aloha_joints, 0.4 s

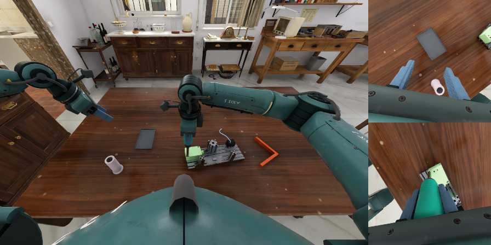R joints 80 19 -82 102 -98 97 -3, 407 -17 204, 0 0 -100, 100 -9 0, 36. L joints 121 71 -124 106 -75 59 -16, 481 315 259, 30 -30 -91, -71 -71 0, 60. Torso joints 413. Base. Head 0 45. Camera 110 0 583, 71 0 -71, 0 -100 0
[2.114, 1.242, -2.160, 1.852, -1.313, 1.037, -0.273, 0.55, 1.400, 0.327, -1.428, 1.780, -1.711, 1.686, -0.046, 0.33, 0.413, 0.000, 0.000, 0.000, -0.001, 0.787]

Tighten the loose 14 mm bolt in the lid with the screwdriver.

[2.114, 1.242, -2.160, 1.851, -1.312, 1.037, -0.273, 0.55, 1.397, 0.328, -1.430, 1.780, -1.713, 1.682, -0.047, 0.00, 0.413, 0.000, 0.000, 0.000, 0.000, 0.787]
